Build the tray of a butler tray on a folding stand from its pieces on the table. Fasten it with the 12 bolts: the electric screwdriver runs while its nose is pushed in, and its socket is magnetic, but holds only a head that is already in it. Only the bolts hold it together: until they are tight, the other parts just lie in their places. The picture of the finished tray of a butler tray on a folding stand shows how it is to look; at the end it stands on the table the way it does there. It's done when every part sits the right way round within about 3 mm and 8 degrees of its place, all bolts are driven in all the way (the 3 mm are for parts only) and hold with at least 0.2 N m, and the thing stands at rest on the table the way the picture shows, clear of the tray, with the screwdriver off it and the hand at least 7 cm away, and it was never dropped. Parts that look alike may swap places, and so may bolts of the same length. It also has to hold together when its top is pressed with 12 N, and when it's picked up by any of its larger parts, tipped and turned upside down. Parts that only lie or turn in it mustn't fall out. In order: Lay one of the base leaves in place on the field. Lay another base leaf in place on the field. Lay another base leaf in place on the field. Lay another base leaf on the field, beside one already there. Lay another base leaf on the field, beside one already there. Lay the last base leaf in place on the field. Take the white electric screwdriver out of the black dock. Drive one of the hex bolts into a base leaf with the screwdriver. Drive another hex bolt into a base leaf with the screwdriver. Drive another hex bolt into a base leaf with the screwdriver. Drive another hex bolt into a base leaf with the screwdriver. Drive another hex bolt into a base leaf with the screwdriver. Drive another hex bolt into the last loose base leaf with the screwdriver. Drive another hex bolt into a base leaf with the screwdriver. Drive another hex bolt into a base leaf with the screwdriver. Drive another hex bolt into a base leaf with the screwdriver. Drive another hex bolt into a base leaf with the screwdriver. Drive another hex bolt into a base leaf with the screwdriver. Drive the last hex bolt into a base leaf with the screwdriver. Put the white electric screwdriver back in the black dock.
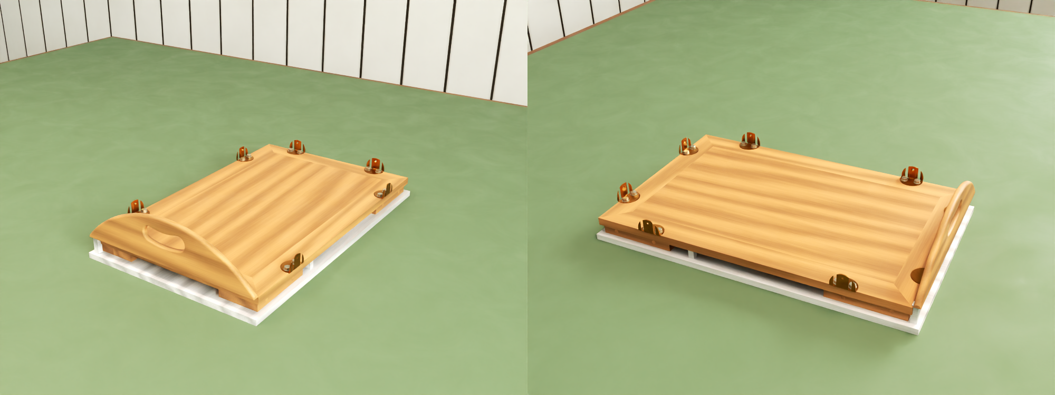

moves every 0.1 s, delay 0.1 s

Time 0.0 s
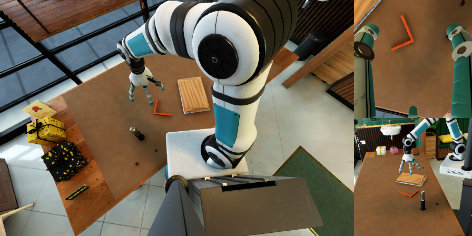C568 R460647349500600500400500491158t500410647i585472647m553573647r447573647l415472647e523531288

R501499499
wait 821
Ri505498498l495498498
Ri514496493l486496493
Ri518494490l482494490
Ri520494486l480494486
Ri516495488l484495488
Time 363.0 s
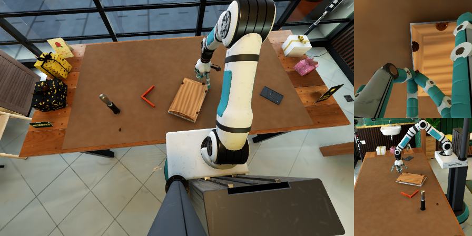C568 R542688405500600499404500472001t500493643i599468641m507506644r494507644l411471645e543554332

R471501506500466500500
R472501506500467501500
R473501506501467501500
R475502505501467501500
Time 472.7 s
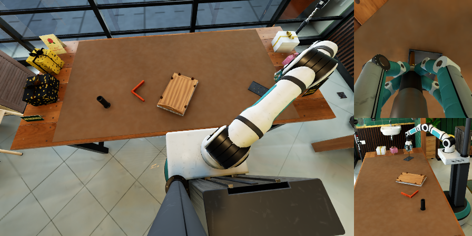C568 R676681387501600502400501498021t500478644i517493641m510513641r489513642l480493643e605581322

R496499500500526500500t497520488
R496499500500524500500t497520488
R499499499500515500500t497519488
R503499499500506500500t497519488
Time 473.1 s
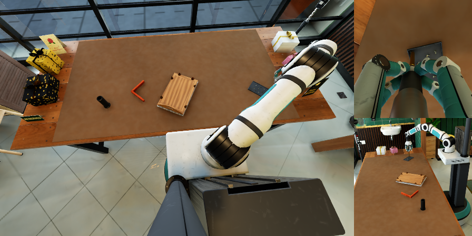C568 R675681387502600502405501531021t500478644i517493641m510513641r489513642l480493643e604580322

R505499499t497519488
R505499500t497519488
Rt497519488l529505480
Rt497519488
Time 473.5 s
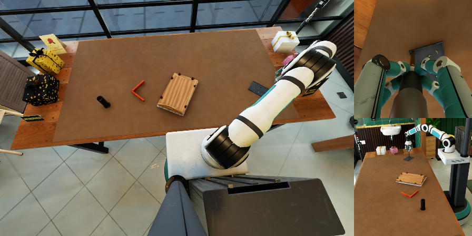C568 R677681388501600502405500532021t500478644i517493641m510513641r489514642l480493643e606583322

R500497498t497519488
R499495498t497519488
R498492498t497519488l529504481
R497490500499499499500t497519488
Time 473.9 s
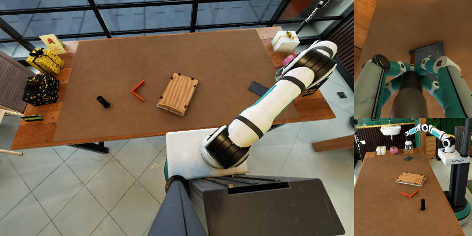C568 R677680387501600502405500532021t500478644i517493641m510513641r489513642l480493643e605581322

R493492504495495495500t497519488
R487497509491492490500t497519488
R482499511488489487500t497519488
R481500510487488486500t497519488
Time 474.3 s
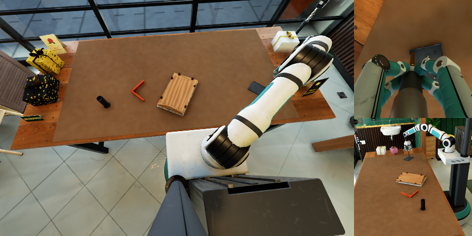C568 R673679390514599490403515520021t500478644i517493641m510513641r489513642l480493643e599579326

R481502508488487486500t497519488
R480505506488487486500t497519488
R481507505487486486500t497519488
R482507506487485486500t497519488
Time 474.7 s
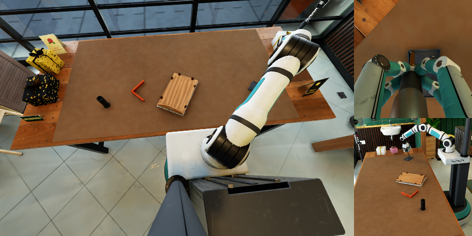C568 R666681393537590477407537496021t500478644i517493641m510513641r489513642l480493643e591578333

R481508503488484487500t497519488r512479483
R480509501488483487500t497519488
R482508498488483487500t497519488l529505480
R483508496489483488500t497519488
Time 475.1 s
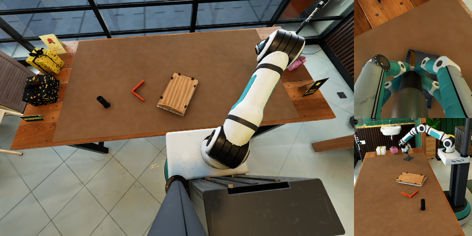C568 R659685394560576474421550465021t500478644i517493641m510513641r489513642l480493643e582577337

R485508495489483490500t497519488
R486508494490482491500t497519488
R488508492491482491500t497519488
R488507490491482492500t497519488
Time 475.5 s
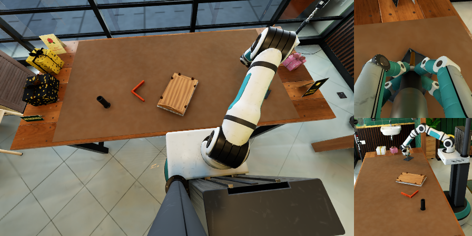C568 R654689392576562482442553439021t500478644i517493641m510513641r489513642l480493643e577576339

R490505488491482493500t497519488
R493504487492482494500t497519488
R495503487493482495500t497519489
R495503487494482496500t497519489
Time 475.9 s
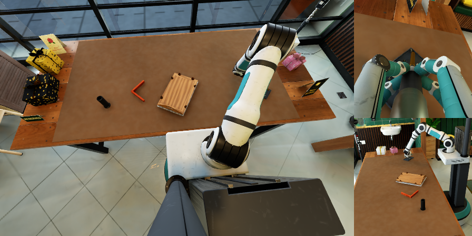C568 R651691387585552499470548417021t500478644i517493641m510513641r489514642l480493643e576572338

R497501487495482497500t497519489
R498500487496483498500t497519489
R499499491497490500500t497519488m489485486
R499499496499497500500t497519488
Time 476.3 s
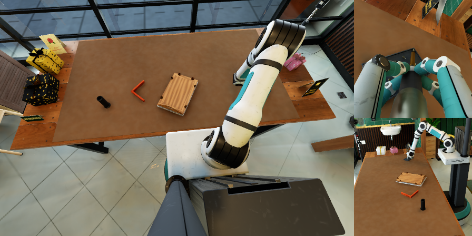C568 R650692383585551513488544411021t500478644i517493641m510513640r489513642l480493643e577568335

Rt497519489
Rt497519489
R500498499500500501500t497519489
Rt497519489
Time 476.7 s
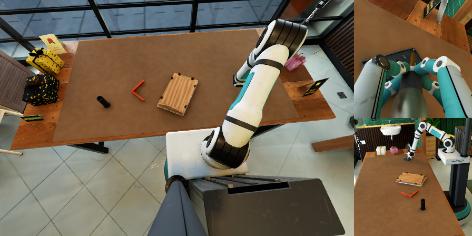C568 R650692383585551513488544411021t500478644i517493641m510513640r489513642l480493643e577568335

Rt497519489
Rt497519489
Rt497519489
Rt497519489l529504481
Rt497519489
Rt497519489
Rt497519489
Rt497519489
Rt497519489
Rt497519489
Rt497519489
Rt497519489i478505484
Rt497519489
Rt497519489
Rt497519489
Rt497519489
Rt497519489
Rt497519489
Rt497519489
Rt497519489
Rt497519489
Rt497519489
Rt497519489
Rt497519489
Rt497519489
Rt497519489
Rt497519489
R500498498500498500500t497519489
R503499494500494500500t497519489
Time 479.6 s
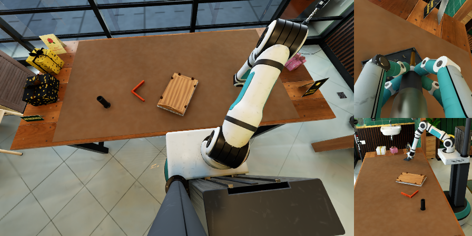C568 R650692383585551514488544411021t500478644i517493641m510513640r489513642l481493643e578568334

R506500489501490500500t497519489l529505481
R508501487501489500500t497519489
R508501487500489500500t497519489
R507502488500488500500t497519489r513479482
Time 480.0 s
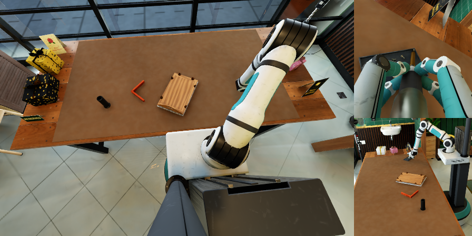C568 R653693380582551526501544410021t500478644i517494641m510513640r489513642l481493643e583566330

R506501489501490500500t497519489
R504501494501494500500t497519489
R502500499500498500500t497519489
Rt497519489
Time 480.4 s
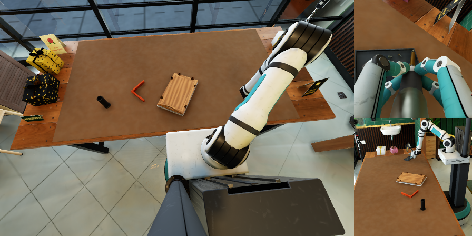C568 R655694377578551536512544411021t500478644i517494641m510513640r489514642l481493643e587566328

Rt497519489
Rt497519489
R500499499t497519489
Rt497519489
Rt497519489
